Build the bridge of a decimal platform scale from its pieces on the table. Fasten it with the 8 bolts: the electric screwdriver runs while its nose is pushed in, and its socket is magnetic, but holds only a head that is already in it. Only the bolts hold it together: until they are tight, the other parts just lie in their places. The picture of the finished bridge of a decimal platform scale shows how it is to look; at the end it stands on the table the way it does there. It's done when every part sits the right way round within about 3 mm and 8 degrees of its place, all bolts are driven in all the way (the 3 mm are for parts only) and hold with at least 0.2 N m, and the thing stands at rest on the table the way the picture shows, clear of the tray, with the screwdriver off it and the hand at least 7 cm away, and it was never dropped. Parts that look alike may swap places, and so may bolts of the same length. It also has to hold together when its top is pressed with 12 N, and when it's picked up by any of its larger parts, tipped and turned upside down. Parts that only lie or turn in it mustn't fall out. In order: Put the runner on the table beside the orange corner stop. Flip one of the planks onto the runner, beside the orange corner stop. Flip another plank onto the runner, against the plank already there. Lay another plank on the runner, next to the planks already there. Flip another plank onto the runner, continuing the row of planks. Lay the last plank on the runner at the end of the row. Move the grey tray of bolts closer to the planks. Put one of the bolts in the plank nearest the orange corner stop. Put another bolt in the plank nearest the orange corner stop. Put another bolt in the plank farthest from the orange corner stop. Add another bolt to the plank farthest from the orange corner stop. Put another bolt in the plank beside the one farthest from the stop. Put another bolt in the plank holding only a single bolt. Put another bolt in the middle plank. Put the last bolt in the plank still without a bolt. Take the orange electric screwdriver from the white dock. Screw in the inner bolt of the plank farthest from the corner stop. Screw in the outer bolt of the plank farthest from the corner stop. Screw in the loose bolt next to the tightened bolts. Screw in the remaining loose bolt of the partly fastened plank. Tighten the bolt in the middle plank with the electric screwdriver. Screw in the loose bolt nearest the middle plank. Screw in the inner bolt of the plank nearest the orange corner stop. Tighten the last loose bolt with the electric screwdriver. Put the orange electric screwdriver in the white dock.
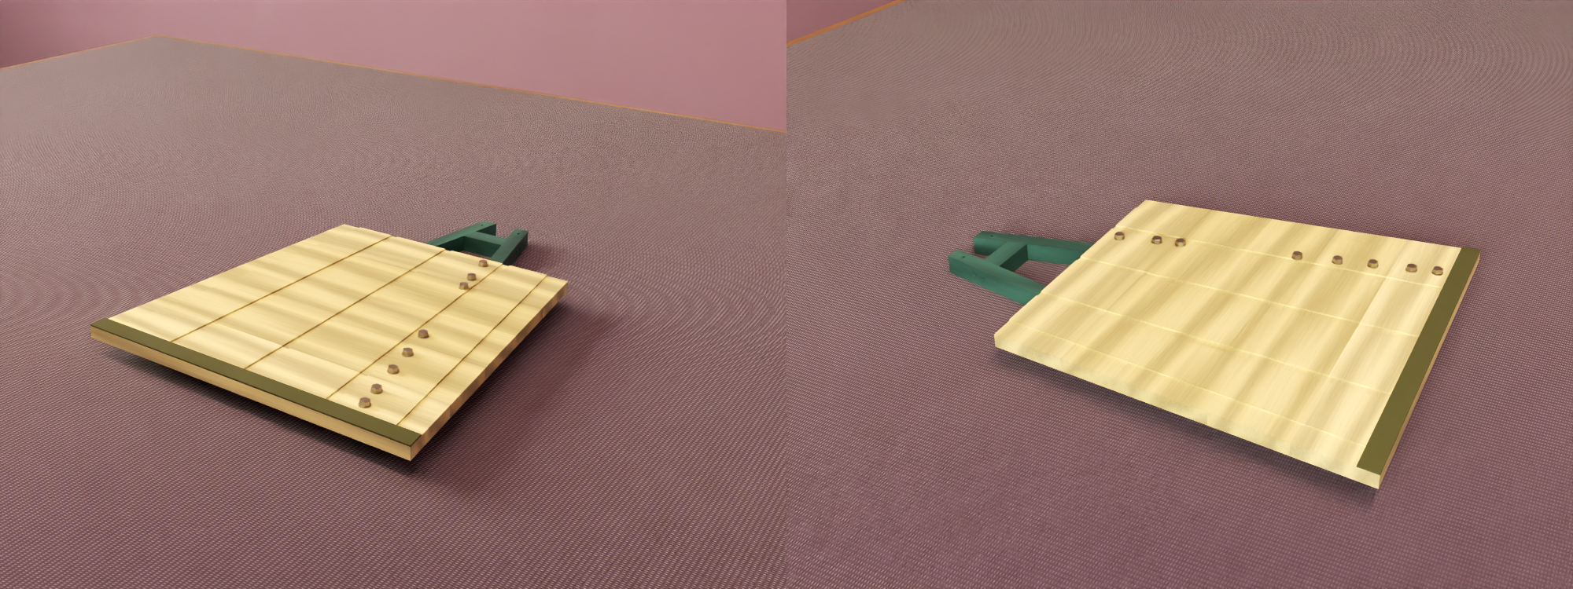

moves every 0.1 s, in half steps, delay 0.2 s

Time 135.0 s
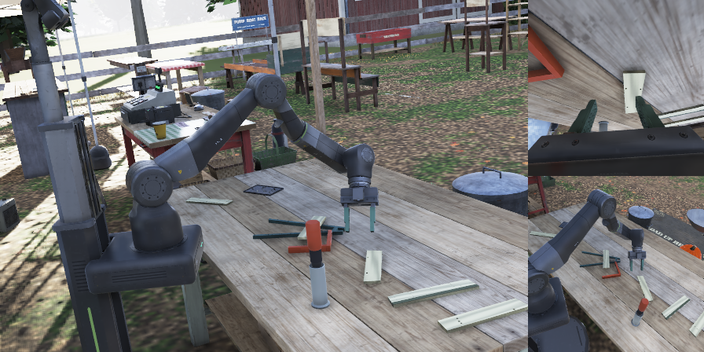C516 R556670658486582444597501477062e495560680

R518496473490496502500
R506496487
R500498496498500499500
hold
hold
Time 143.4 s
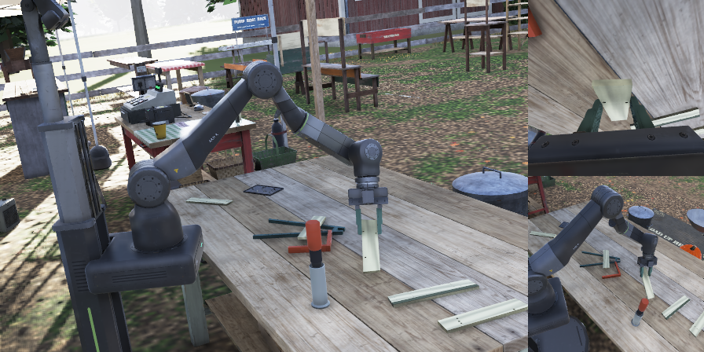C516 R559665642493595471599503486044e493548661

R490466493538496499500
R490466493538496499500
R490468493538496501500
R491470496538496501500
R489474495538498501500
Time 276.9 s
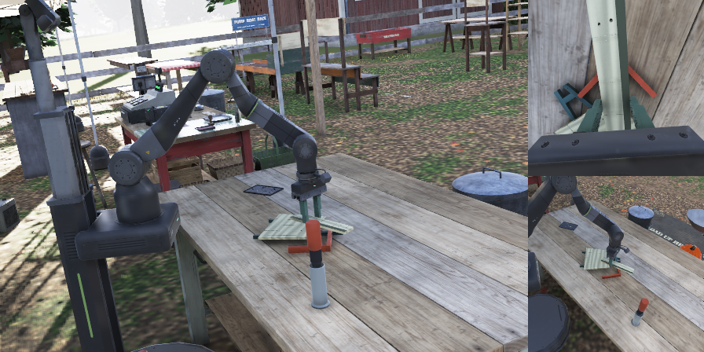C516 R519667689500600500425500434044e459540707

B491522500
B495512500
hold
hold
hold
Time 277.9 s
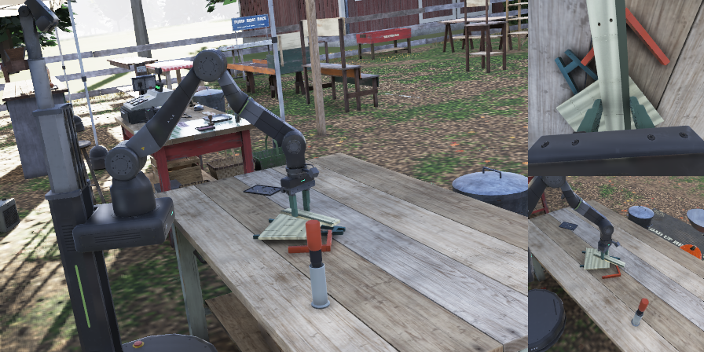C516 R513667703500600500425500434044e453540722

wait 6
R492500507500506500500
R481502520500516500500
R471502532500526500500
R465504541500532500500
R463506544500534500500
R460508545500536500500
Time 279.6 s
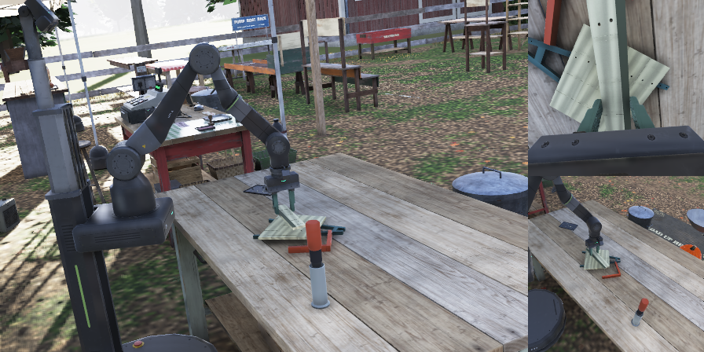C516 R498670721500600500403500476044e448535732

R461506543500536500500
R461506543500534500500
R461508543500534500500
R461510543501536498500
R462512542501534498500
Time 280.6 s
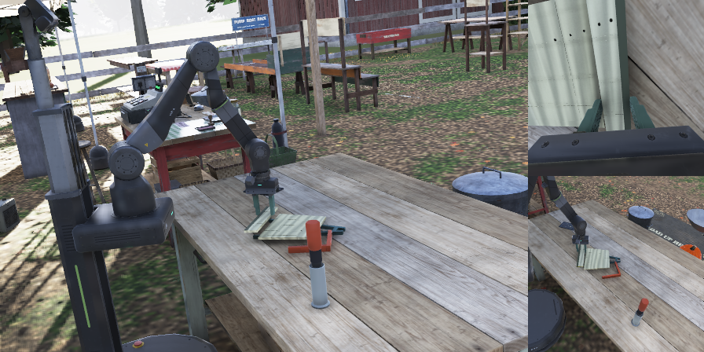C516 R481679741500600500406500533044e445534747

hold
hold
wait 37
R501500498499502497500
R503504495497502492500
R502508492496502489500
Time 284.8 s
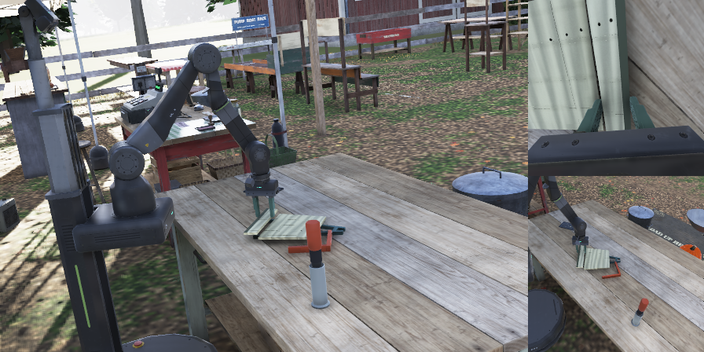C516 R481680741500600500406500533044e446536748

R501514494497502492500
R503514495498500495500
R502508496
R502502496
R501502498
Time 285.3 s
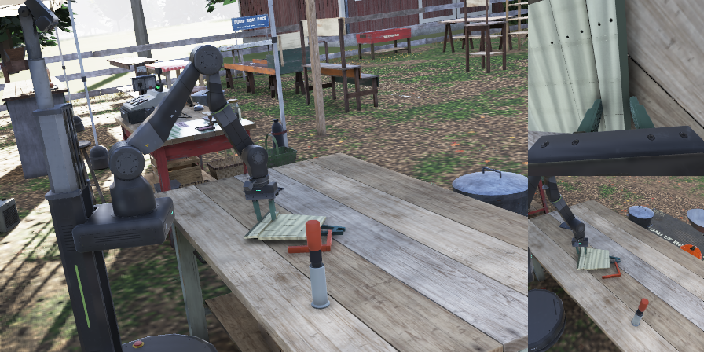C516 R482683740507600498406507534044e447538749

R501502498
hold
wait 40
R500500500501500498509
hold
hold
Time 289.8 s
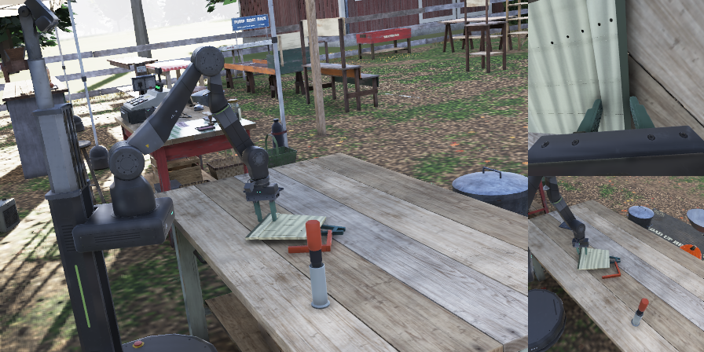C516 R483683740507600498406507534044e448538749

hold
hold
hold
hold
hold
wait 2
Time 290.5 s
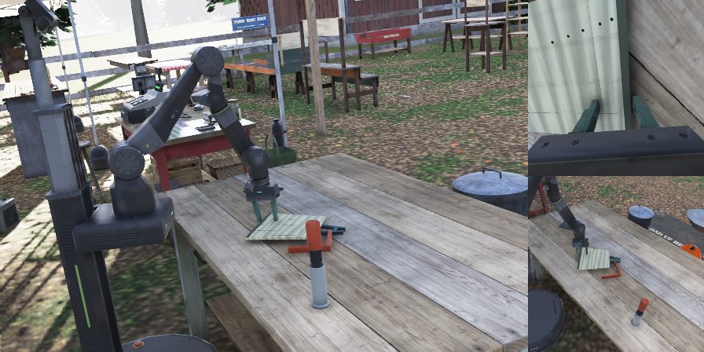C516 R483683740508600498406508534053e448538749

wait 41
R497494501
R497472505499498502500
R497454519499492502500
R495454551500482500500
R494468581499472502540
R491478600498466504540
R491482605498464504540
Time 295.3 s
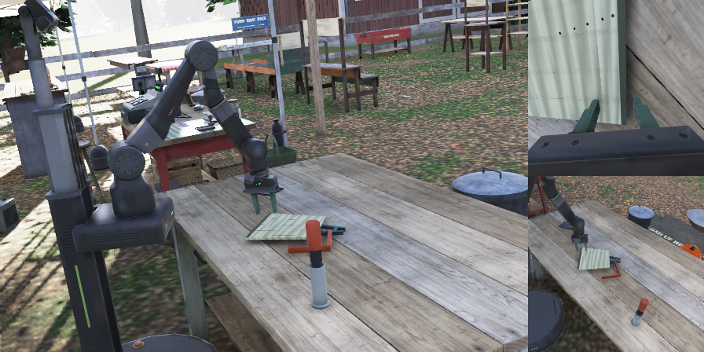C516 R483676745507600498404507528053e442533751

R491484605499464502540
R492486603499464502531
R494486604501464503500
R494484604501466503500
R492482603501466503500
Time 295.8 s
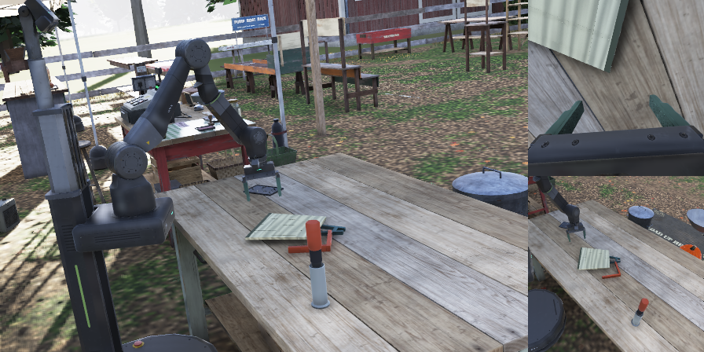C516 R481671773505600498400505495110e434532766

R490484602501464503500
R491484605501464503500
R493484606501464503500
R491484605501464503500
R490486602501464503500
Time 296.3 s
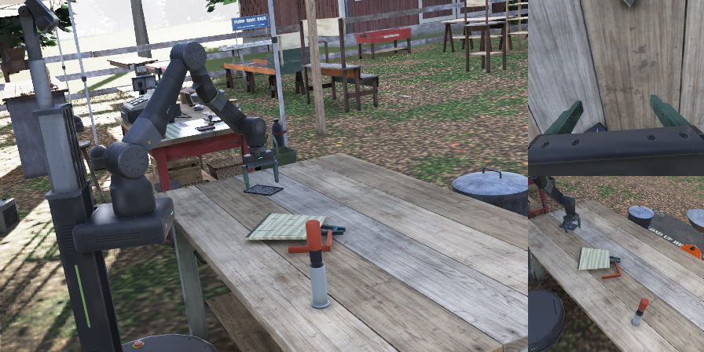C516 R480668802503600499407502462110e428535778

R492484603501464503500
R493484601501466503500
R493484597502466501500
R493488588502470501500
R495490564502478501500
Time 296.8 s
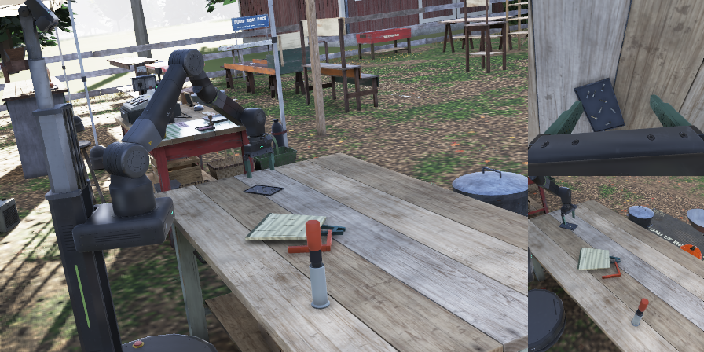C516 R478664831501600500425500434110e424542790

R496492540502486501500
R497494516
hold
R498498499500500500500
hold
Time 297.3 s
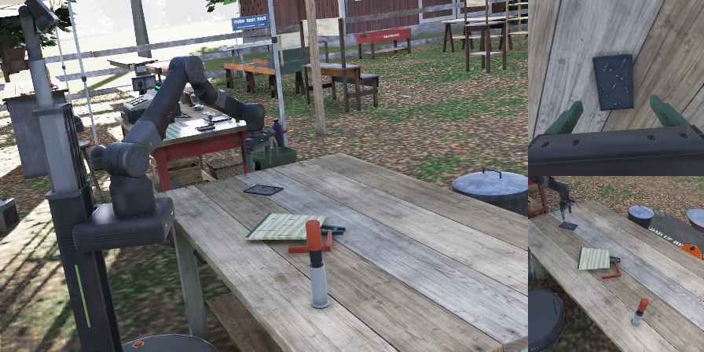C516 R477662846500600500438500421110e422547797

hold
hold
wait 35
R499514497
R500536500
R500558500
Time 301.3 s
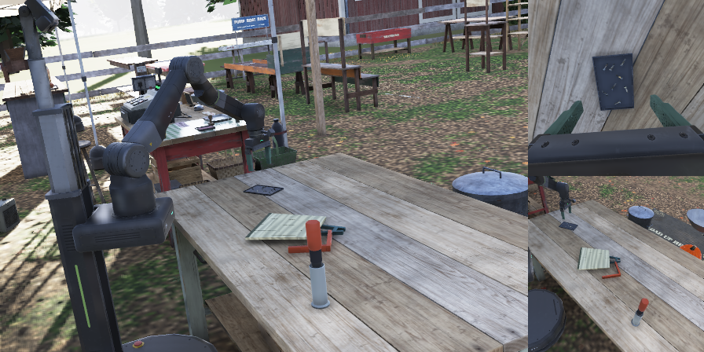C516 R477662846500600500438500421110e422547797

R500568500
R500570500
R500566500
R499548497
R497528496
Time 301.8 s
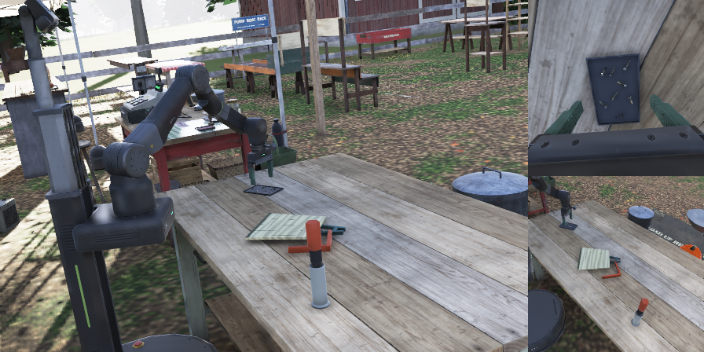C516 R478679847500600500438500421110e426557802

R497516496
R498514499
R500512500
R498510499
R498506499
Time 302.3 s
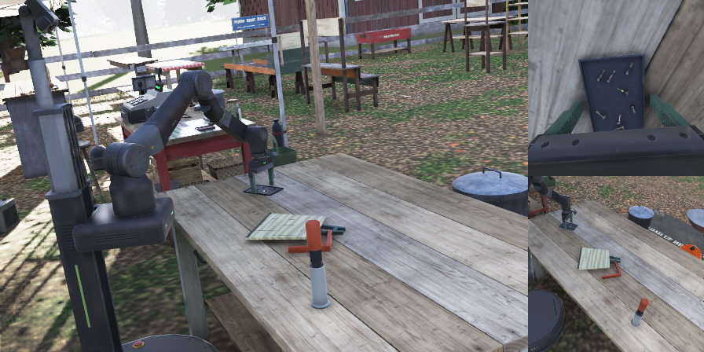C516 R478686847500600500438500421110e427562804

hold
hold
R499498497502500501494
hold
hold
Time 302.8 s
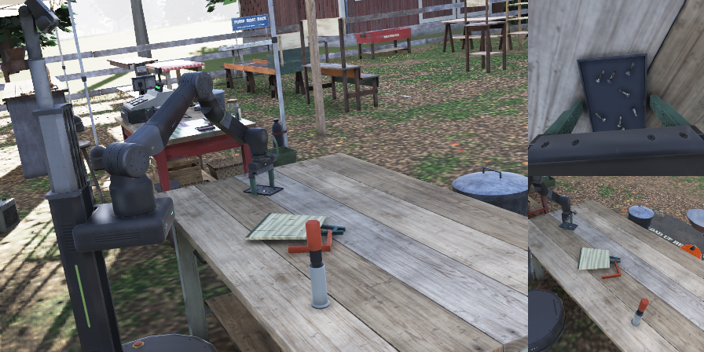C516 R478688847500600500438500421110e428564805

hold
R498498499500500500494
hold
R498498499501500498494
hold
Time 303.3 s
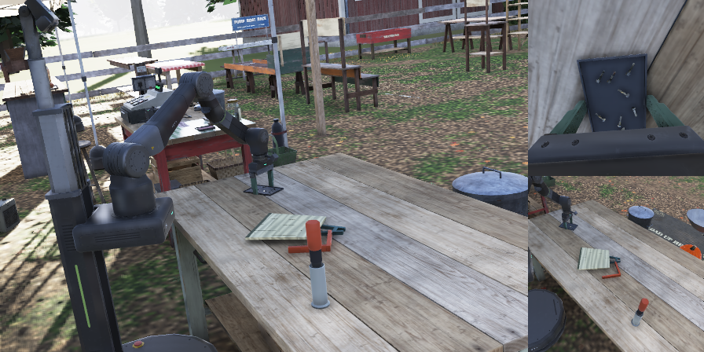C516 R478688847499600501438500421098e428563805

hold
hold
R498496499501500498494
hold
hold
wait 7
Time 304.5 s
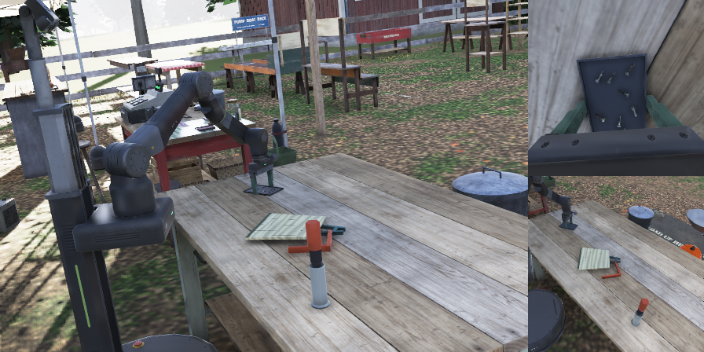C516 R478688847500600500438500421096e428563805

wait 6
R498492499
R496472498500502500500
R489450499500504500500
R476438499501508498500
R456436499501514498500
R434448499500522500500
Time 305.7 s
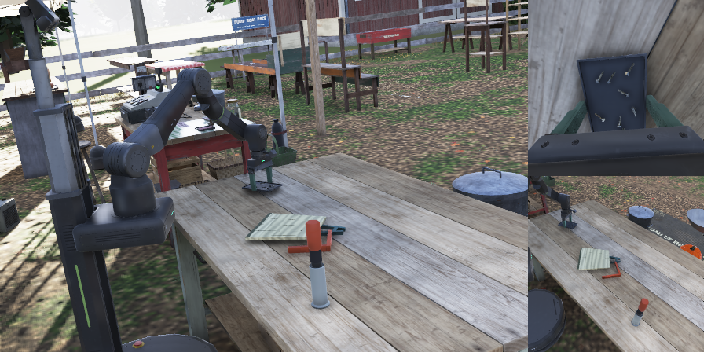C516 R476682847500600500437500423096e426560804

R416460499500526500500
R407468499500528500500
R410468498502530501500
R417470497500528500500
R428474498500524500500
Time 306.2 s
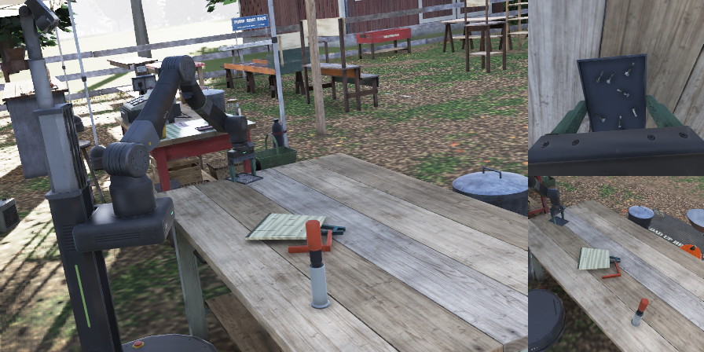C516 R456672847500600501421501439096e414546801

R445478498500516500500
R466484497500510500500
R485488499
R496492498
R499494497
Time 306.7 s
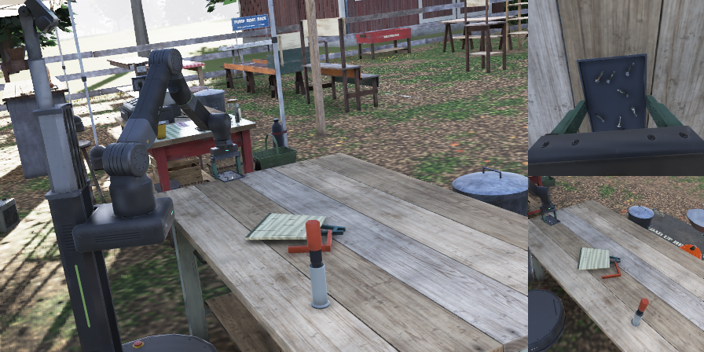C516 R441668847500600500412501453096e403539800

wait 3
B501499500
B503493500
B506484500
B510475500
B514467500
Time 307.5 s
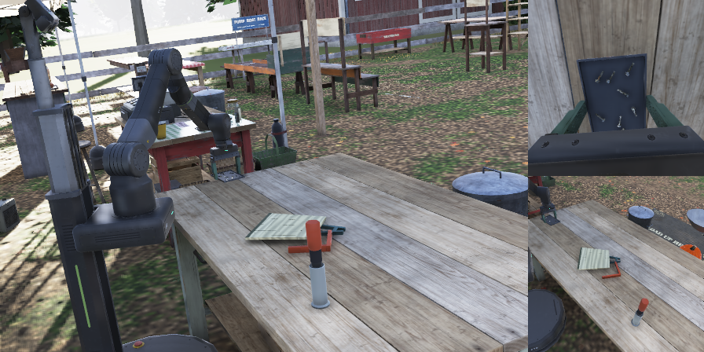C516 R442668846500600500412500453096e404539799

B517459500
B520452500
B523446501
B525442501
B526439500
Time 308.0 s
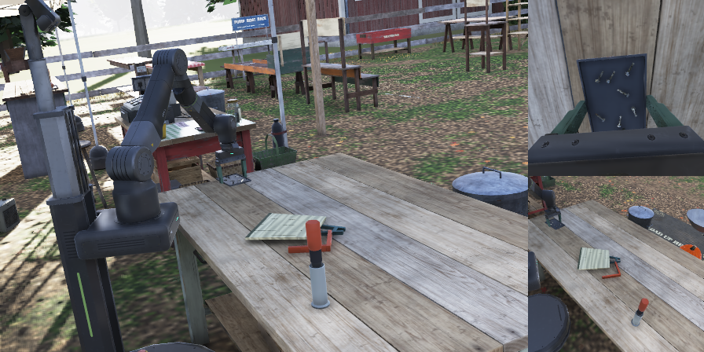C516 R450668827500600500412500453096e412539780

B526437500
B526437500
B526438500
B525440500
B524444501
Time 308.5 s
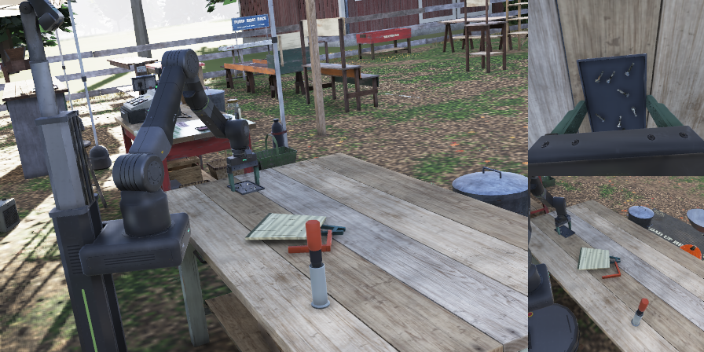C516 R464668794500600500412500453096e426539747

B521449501
B519455500
B516462500
B513470500
B509478500
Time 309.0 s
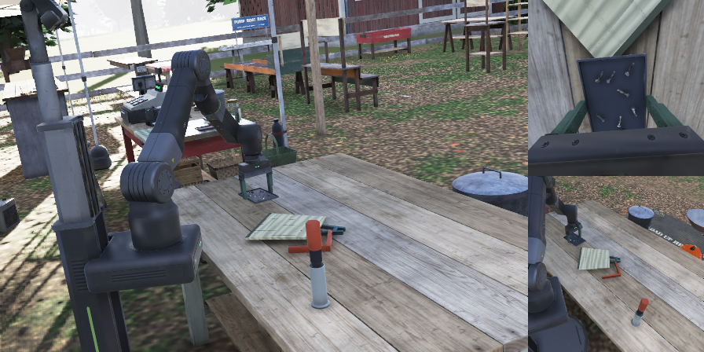C516 R477668765500600500412500453096e439539718

B505487500
hold
hold
hold
hold
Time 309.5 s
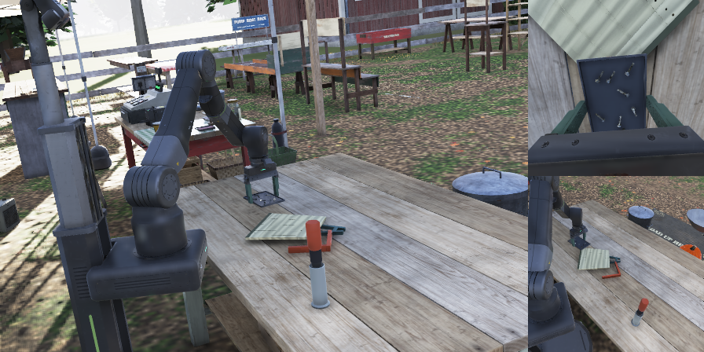C516 R481668755500600500412500453096e443539708

hold
hold
hold
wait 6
R494494499500502500500
R472500498500508500500
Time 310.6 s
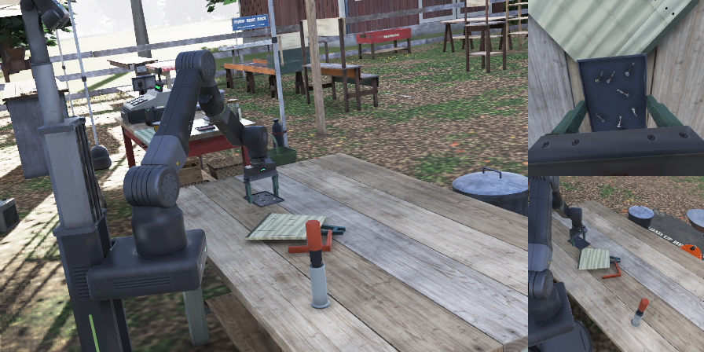C516 R481668755500600500412500453096e443539708

R447510499500516500500
R422516500500524500500
R406520501500530500500
R399520502500532500500
R402522501500532500500
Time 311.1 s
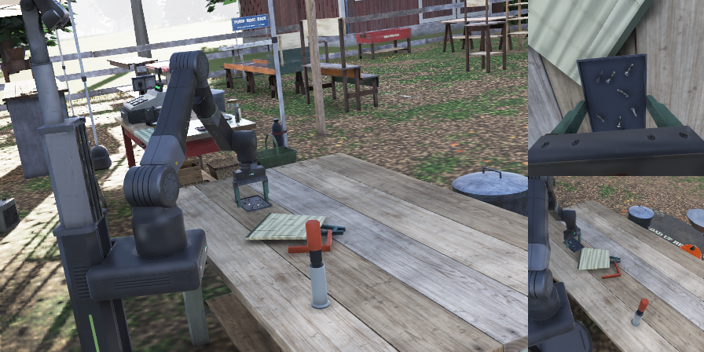C516 R468672756500600500406500466096e438539710

R413522500500528500500
R430522502500522500500
R459528502502512501500
R483534498500504500500
R497528496500502500500
